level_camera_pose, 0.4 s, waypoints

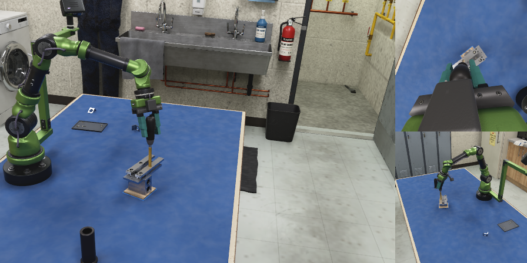R -126 598 1250, 20 94 -28, -83 1 -56, 40. Camera 832, 3 42 91, 100 -6 0
R469649563520594472417501444040

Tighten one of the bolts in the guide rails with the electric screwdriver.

R469650563520594472417501444030
